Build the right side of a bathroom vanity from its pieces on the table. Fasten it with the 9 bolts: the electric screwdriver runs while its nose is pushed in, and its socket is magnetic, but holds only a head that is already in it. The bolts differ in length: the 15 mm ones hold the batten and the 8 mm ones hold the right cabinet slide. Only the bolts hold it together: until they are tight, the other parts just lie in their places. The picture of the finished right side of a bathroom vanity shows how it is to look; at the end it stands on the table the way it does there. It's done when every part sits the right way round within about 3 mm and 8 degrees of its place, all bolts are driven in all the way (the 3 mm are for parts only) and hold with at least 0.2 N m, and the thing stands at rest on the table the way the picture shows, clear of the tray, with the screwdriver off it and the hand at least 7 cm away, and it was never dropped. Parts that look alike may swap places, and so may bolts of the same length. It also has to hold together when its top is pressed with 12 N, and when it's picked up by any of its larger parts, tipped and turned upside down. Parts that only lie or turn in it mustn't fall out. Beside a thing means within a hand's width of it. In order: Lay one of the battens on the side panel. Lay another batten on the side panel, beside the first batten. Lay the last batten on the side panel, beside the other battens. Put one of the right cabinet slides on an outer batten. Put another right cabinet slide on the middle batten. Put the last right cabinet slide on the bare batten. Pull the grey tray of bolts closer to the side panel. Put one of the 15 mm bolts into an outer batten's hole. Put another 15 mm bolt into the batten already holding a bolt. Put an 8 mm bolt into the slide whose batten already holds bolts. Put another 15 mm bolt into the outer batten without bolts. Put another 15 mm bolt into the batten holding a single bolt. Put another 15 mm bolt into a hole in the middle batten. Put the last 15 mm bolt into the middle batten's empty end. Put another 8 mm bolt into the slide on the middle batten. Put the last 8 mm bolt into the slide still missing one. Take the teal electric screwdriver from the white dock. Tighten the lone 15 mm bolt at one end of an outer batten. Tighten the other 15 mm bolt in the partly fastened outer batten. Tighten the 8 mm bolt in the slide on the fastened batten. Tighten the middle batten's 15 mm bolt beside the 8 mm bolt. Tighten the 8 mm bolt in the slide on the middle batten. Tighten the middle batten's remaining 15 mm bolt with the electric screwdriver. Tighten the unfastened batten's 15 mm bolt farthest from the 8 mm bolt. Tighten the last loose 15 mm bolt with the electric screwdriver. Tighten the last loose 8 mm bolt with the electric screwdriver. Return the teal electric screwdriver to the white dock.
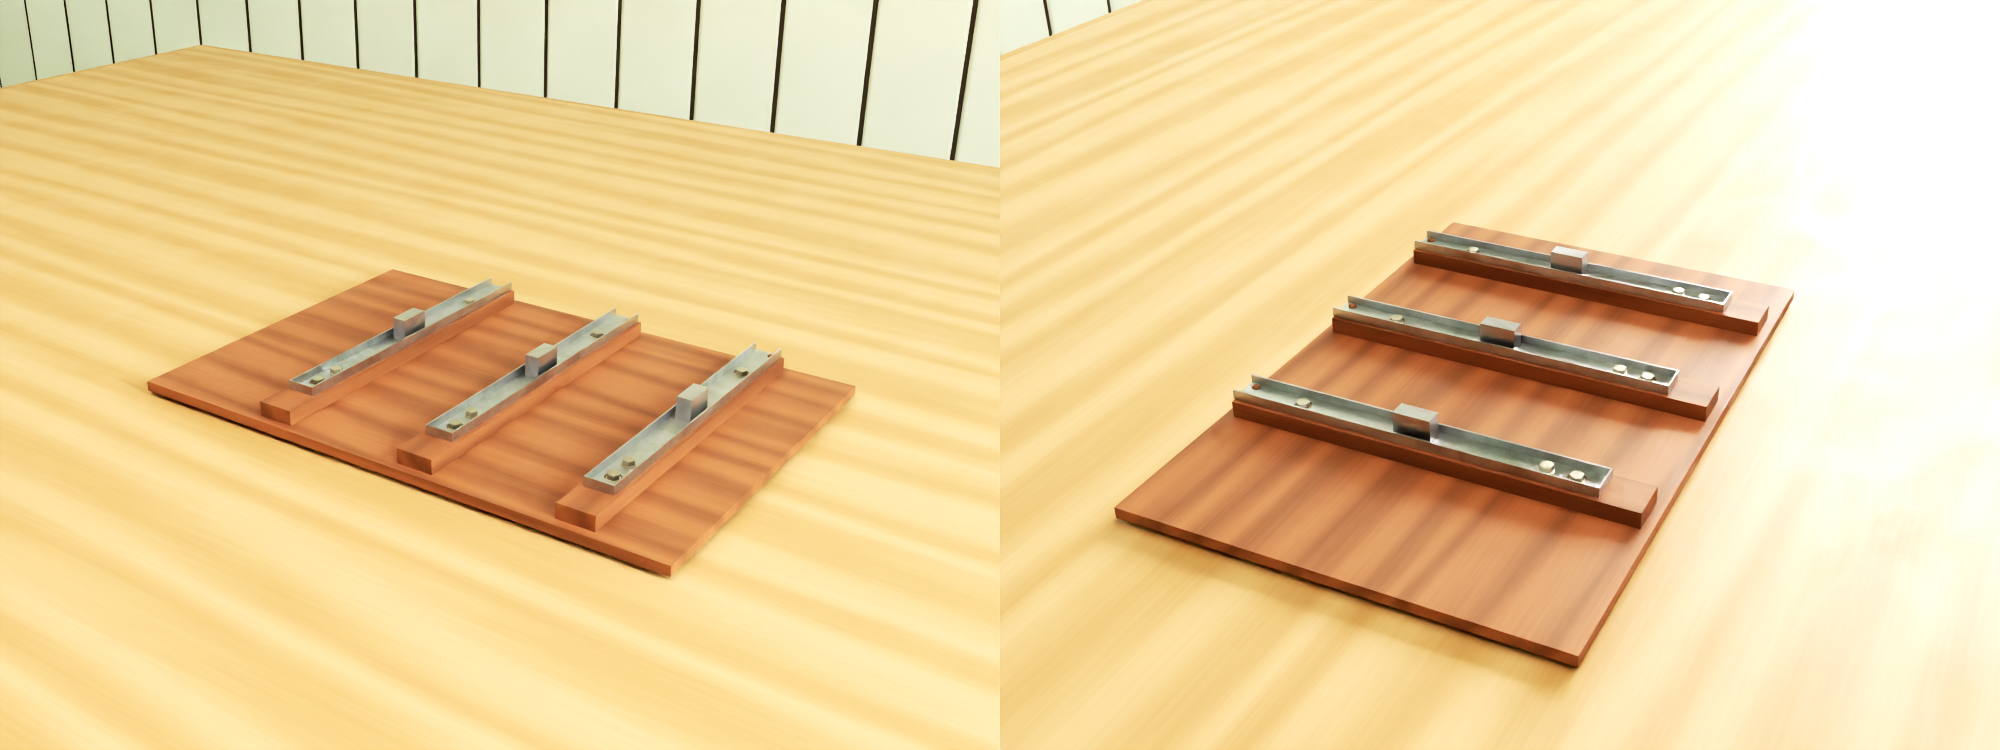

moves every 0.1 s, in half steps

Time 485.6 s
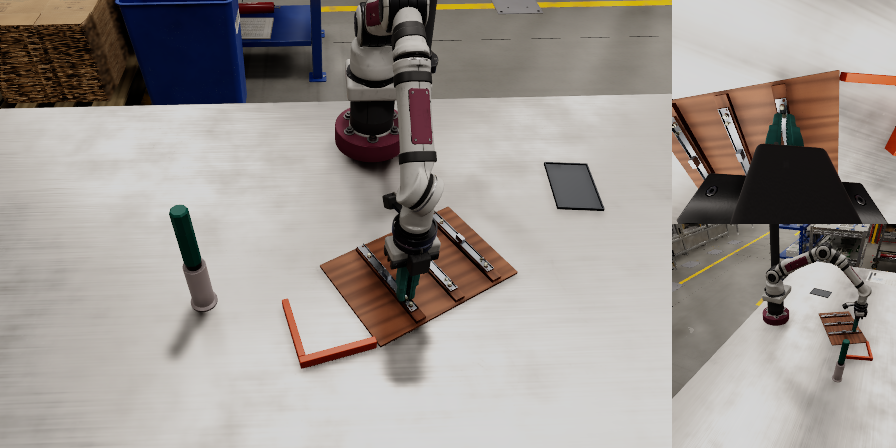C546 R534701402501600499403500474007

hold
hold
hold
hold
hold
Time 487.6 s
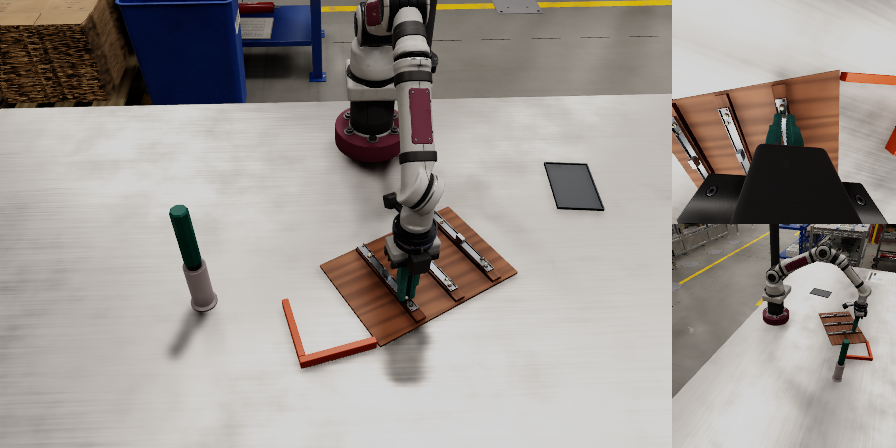C546 R534701402501600499403500474007

hold
hold
hold
R500504500
hold
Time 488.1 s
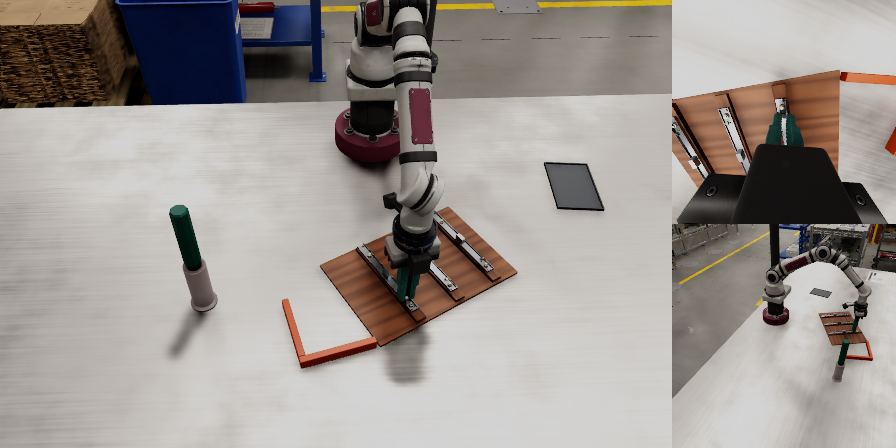C546 R534701402501600500403500474007

hold
hold
hold
hold
hold
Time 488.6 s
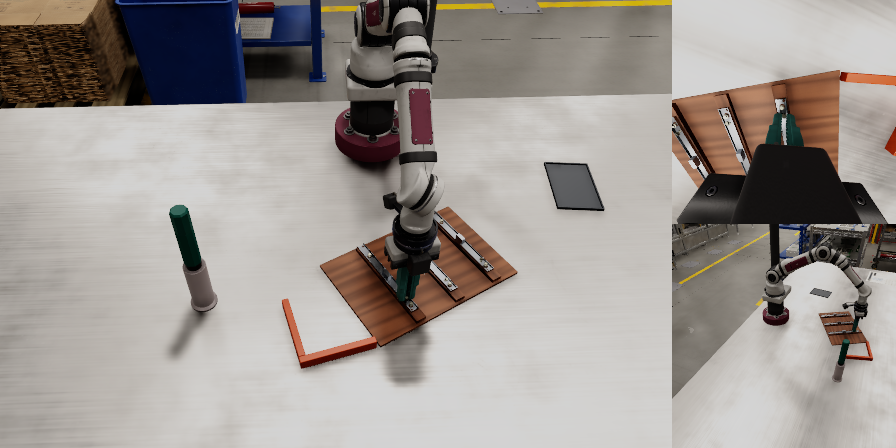C546 R534701402501600500403500474007

hold
hold
hold
hold
hold
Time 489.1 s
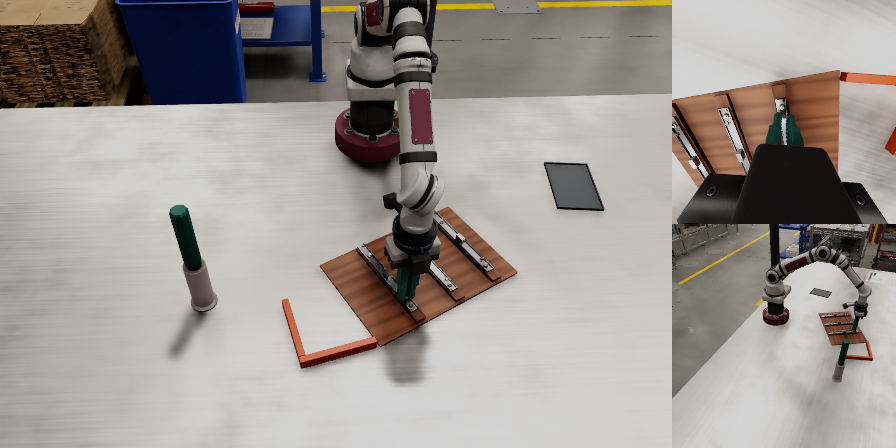C546 R534701402501600500403500474007

hold
hold
hold
R499506502
hold
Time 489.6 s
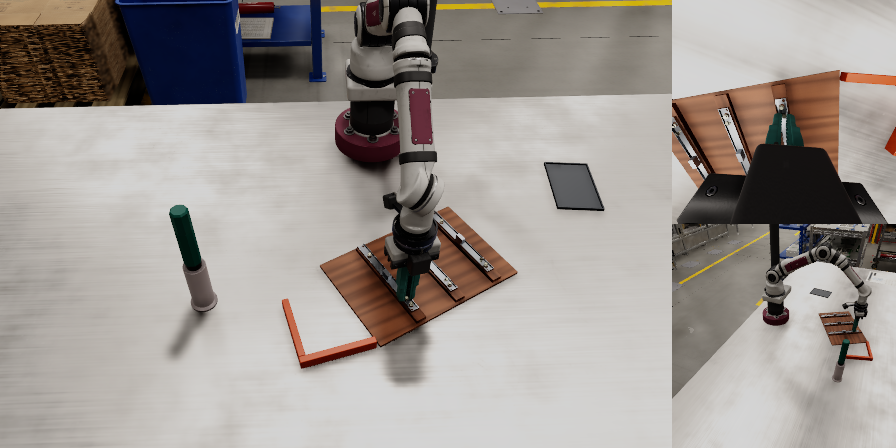C546 R534701402501600499403500474007

hold
hold
hold
hold
hold
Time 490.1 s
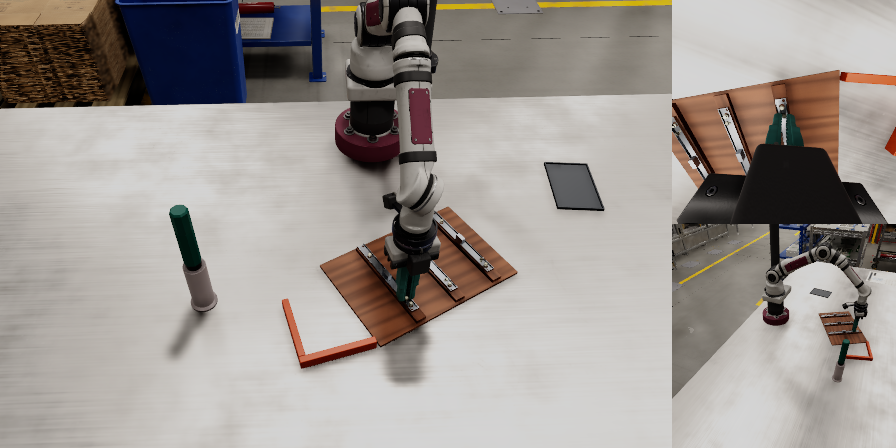C546 R534701402501600499403501474007

hold
hold
hold
hold
R500506500
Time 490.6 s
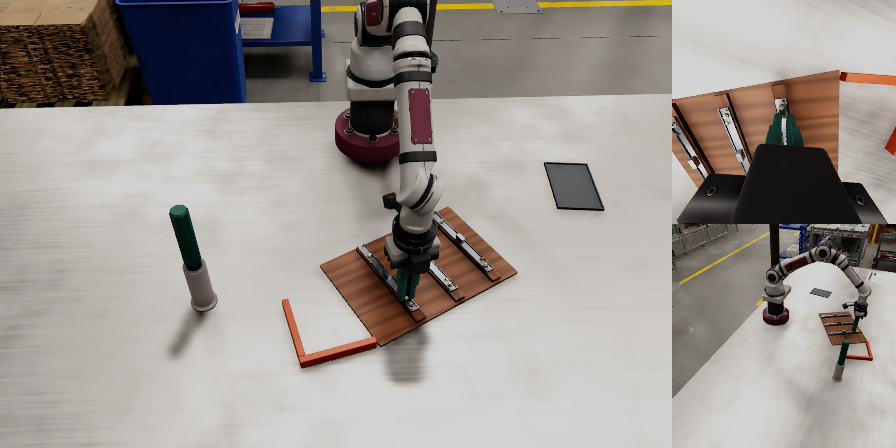C546 R534701402501600499403501474007

R502506501
hold
R503506503
R500504504
hold
